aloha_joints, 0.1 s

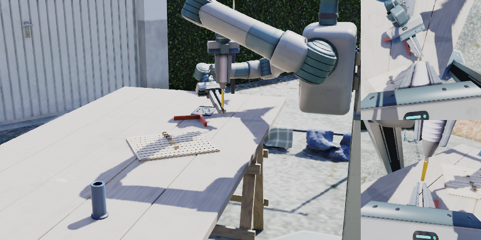R joints 56 46 -63 92 127 -92 91, 481 -171 71, -56 66 -50, 76 65 0, 10. L joints 113 -4 -99 95 -68 78 28, 474 -160 208, 0 0 -100, -91 -40 0, 35. Torso joints 611. Base. Camera -41 1696 618, 34 -89 -29, -94 -35 -2
[1.971, -0.073, -1.735, 1.650, -1.186, 1.359, 0.493, 0.27, 0.984, 0.810, -1.093, 1.602, 2.220, -1.601, 1.596, 0.08, 0.611, 0.000, 0.000, 0.000]

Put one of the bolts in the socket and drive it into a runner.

[1.981, -0.072, -1.725, 1.642, -1.175, 1.371, 0.487, 0.00, 0.984, 0.810, -1.093, 1.602, 2.220, -1.601, 1.597, 0.08, 0.612, 0.000, 0.000, 0.000]
